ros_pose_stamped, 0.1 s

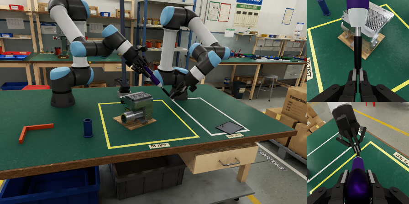R 432 35 296, 30 67 -68, 76 -60 -25, 34. L 494 170 183, -27 -58 -77, -91 42 0, 3. Camera 1445 -292 544, -88 32 -36, 32 95 7
right_pose: {position: {x: 0.4318, y: 0.0349, z: 0.2964}, orientation: {x: -0.844, y: -0.354, z: -0.295, w: 0.274}}
right_gripper: {position: 0.0336}
left_pose: {position: {x: 0.4938, y: 0.1700, z: 0.1834}, orientation: {x: 0.507, y: -0.792, z: 0.184, w: 0.285}}
left_gripper: {position: 0.0027}

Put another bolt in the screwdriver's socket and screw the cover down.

right_pose: {position: {x: 0.4320, y: 0.0353, z: 0.2963}, orientation: {x: -0.845, y: -0.353, z: -0.296, w: 0.272}}
right_gripper: {position: 0.0010}
left_pose: {position: {x: 0.4938, y: 0.1700, z: 0.1834}, orientation: {x: 0.504, y: -0.794, z: 0.183, w: 0.286}}
left_gripper: {position: 0.0177}
